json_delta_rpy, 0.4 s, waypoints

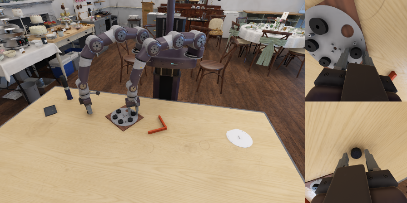R 375 -511 29, 0 -1 -100, -71 -70 0, 52. L 332 -185 29, 1 -1 -100, -47 88 -1, 44. Base. Camera 1168 115 782, -79 -15 -59, -20 98 2

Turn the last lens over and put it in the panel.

{"right": {"position": {"x": 0.1, "y": 0.2, "z": -4.4}, "grip": 0.28}, "left": {"position": {"x": -0.1, "y": 0.2, "z": 3.0}, "rotation": {"roll": -0.1, "pitch": 0.0, "yaw": 0.0}}, "base": {"forward": 0.1, "left": 0.0, "turn_left": 0.0}}
